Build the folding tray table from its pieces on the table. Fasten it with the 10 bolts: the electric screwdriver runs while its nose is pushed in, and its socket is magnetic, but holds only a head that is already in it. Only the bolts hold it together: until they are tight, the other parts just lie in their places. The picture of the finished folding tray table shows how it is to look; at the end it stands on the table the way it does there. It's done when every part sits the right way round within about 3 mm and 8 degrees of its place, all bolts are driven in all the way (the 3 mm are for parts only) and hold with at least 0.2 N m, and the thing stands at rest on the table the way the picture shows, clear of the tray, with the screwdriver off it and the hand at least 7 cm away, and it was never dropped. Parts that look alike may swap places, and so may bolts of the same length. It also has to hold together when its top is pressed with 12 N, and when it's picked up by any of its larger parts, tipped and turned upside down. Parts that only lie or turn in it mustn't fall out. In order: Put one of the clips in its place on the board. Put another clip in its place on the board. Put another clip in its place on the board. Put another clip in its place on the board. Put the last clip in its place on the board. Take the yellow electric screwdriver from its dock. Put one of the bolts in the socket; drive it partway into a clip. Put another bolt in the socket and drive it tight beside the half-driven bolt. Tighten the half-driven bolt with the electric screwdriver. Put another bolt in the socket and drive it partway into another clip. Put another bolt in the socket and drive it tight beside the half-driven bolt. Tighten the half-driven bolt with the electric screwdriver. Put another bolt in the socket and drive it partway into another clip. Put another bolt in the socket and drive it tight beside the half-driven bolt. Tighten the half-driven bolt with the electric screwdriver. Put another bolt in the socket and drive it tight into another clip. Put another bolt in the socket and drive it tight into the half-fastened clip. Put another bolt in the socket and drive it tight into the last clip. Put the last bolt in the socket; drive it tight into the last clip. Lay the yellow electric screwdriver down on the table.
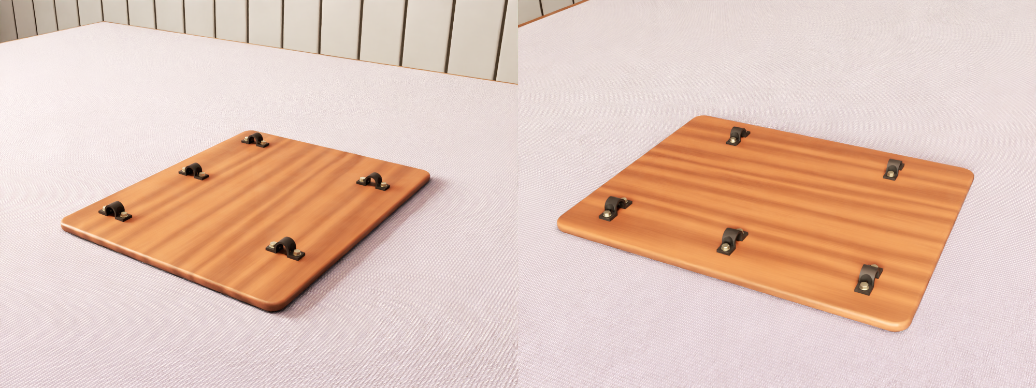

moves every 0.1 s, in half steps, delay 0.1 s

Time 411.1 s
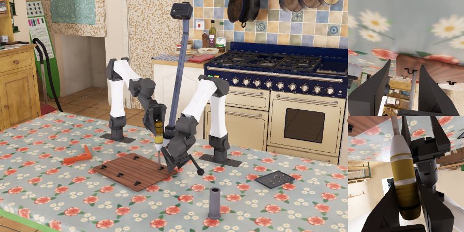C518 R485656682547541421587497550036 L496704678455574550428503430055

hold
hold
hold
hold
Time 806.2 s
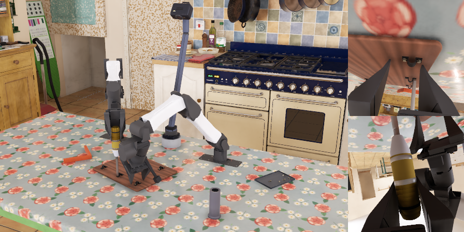C518 R439656665514540410599497514036 L457704654471585545417502444056

R502482492493500499500
R499516503505500502500
R497558515520500503500
R496594530533500506500
R492626546546500508500
R490646559553500509500
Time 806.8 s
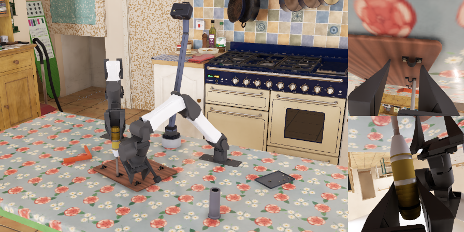C518 R439658665514542410599497514036 L457704654471585545417502444056

R492656567559500510500
R486660570561500511500
hold
R489656570
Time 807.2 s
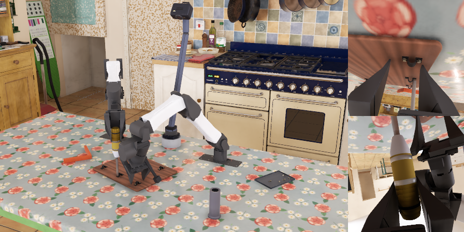C518 R439659665514542411599496514036 L457704654471585545417502444056

hold
hold
R486656570
hold
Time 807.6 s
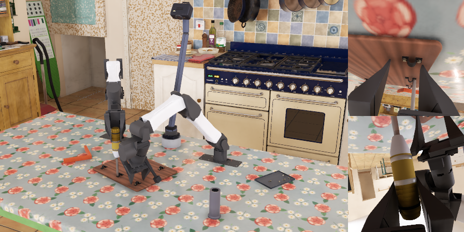C518 R439659665514542411599496514036 L457704654471585545417502444056

hold
R487656571
hold
hold
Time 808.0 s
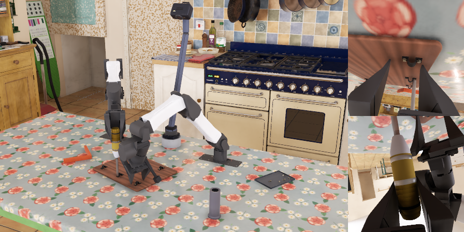C518 R439659665514542411599496514036 L457704654471585545417502444056

hold
R490624556546500508500
R494562531524500505500
R496504509504500502500
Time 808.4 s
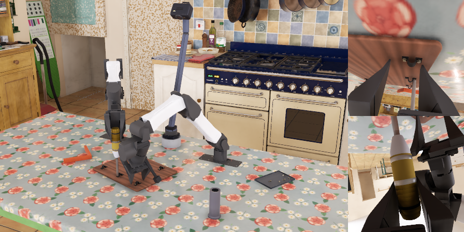C518 R439658665514542410599497514036 L457704654471585545417502444056

R499458494488500500500
R500428484476500498500
R504410482470500496500
R505402481468500495500
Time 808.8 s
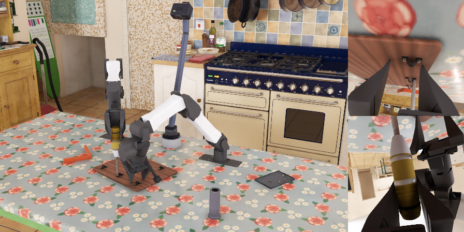C518 R438656665514541410599497514036 L457704654471585545417502444056

R503402480
hold
hold
hold
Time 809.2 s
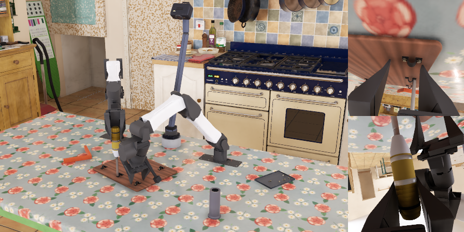C518 R439656665514541410599497514036 L457704654471585545417502444056

hold
hold
hold
hold
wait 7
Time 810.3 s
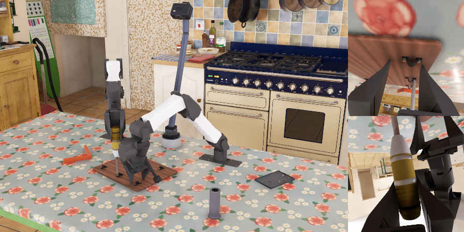C518 R439656665514541410599497514036 L457704654471585545417502444056

hold
hold
hold
hold
hold
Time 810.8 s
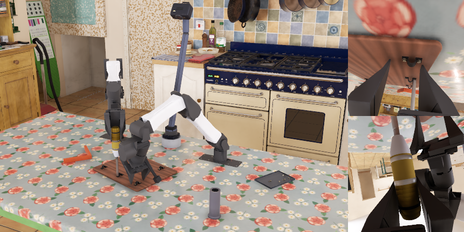C518 R439656665514541410599497514036 L457704654471585545417502444056

hold
hold
hold
hold
hold
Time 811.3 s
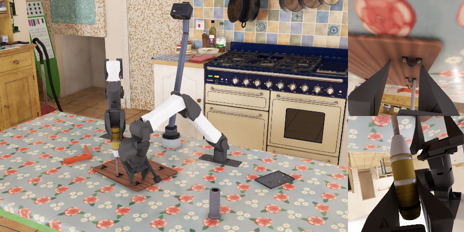C518 R439656665514541410599497514036 L457704654471585545417502444056

hold
hold
hold
hold
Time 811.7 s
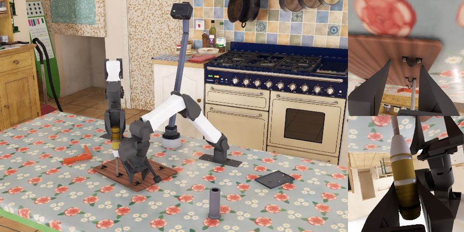C518 R439656665514541410599497514036 L457704654471585545417502444056

hold
hold
hold
hold
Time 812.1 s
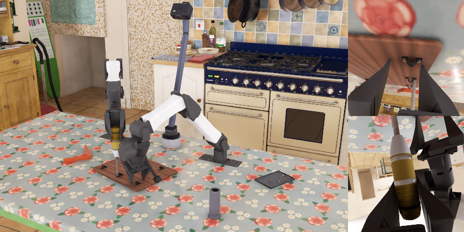C518 R439656665514541410599497514036 L457704654471585545417502444056

hold
hold
hold
hold
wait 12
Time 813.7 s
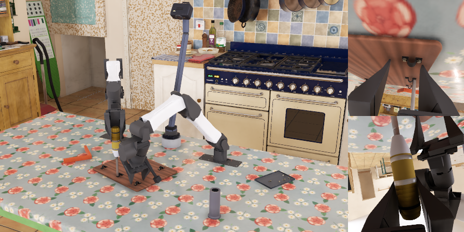C518 R439656665514541410599497514036 L457704654471585545417502444056

hold
hold
hold
hold
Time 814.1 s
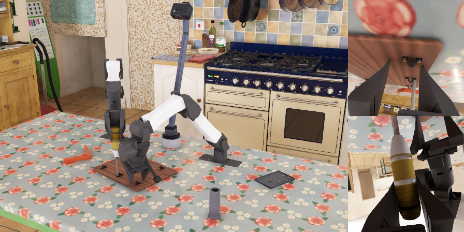C518 R439656665514541410599497514036 L457704654471585545417502444056

hold
hold
hold
hold
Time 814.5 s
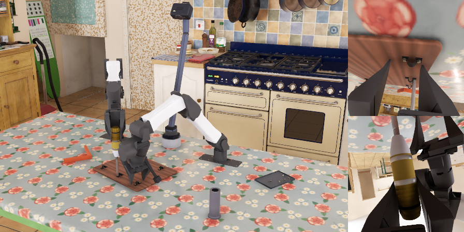C518 R439656665514541410599497514036 L457704654471585545417502444056

hold
hold
hold
hold
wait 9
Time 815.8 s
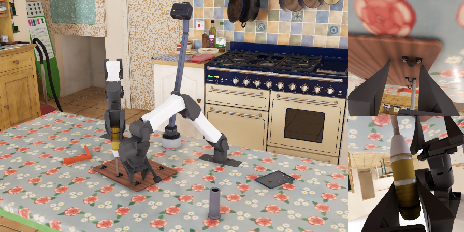C518 R439656665514541410599497514036 L457704654471585545417502444056

hold
hold
hold
hold
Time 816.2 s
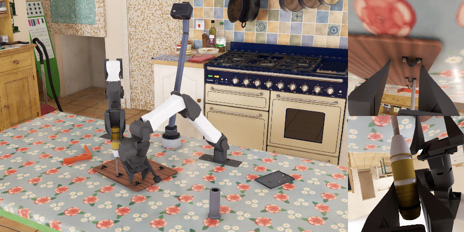C518 R439656665514541410599497514036 L457704654471585545417502444056

hold
hold
hold
hold
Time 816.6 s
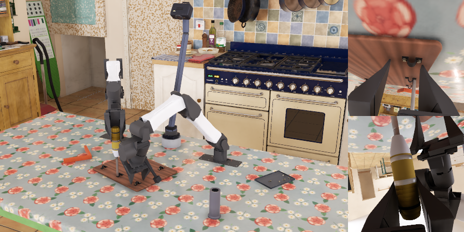C518 R439656665514541410599497514036 L457704654471585545417502444056

hold
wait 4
R504404479
hold
R503404480
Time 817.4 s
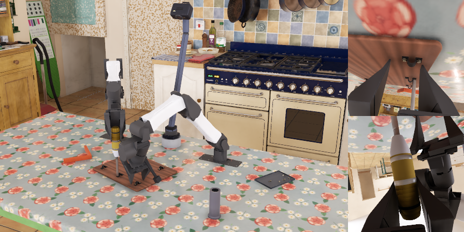C518 R439656665514541410599497514036 L457704654471585545417502444056

R504400479
R506378478459500493500
R504348475449500492500
R505322476445500492500
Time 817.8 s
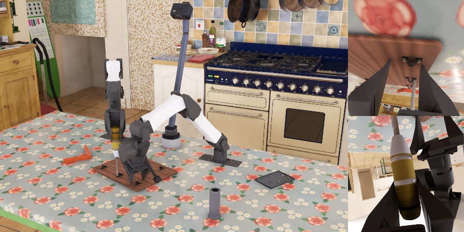C518 R438656665513540410599497514036 L457704654471585545417502444056

R504300479440500491500
R502296483442500491500 L518548504
R505318488452500493500
R506360490469500494500
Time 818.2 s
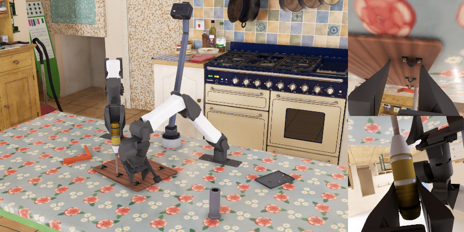C518 R439646664514533407599497514036 L457704654471585545417502444056

R505394497482498496500 L515544503502500487500
R516400507485496494500 L510522501501500493500
R529400516483492494500 L502500499499500498500
R550402524476484490500 L500492500
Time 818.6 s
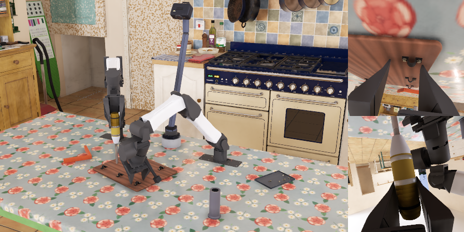C518 R439640665515536408599497514036 L457704654471585545417502444056

R567398533470480487500 L502482495497500499500
R577388546463476484500 L501458493496500500500
R576384553461476483500 L500438491495500503496
R573386555460476481500 L514430480493496504500
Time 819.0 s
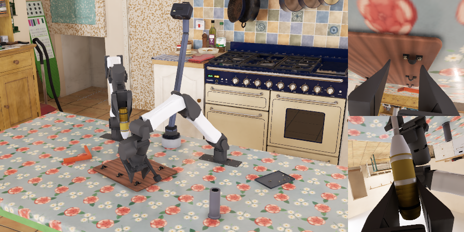C518 R452635673528534410596493527036 L457700653472585545417502444056

R567390554461476480500 L533434472492494502484
R553404546464480481500 L563450453489488501500
R540414535468484484500 L587468439487482501472
R528424521471490484500 L607480442487478498500
